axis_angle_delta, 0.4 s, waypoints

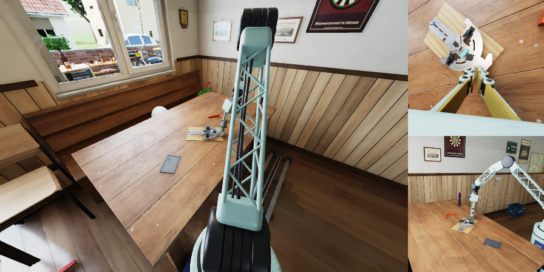R 425 -725 835, 23 19 -95, -43 -86 -28, 5. Base. Head -56 37. Camera 29 138 1456, 45 -67 -60, -83 -56 0

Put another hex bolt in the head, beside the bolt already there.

position: -0.4 -1.3 -0.6; rotation: -0.38 0.22 0.90 30.8; gripper: 0.0
base: 0.0 0.0 0.0
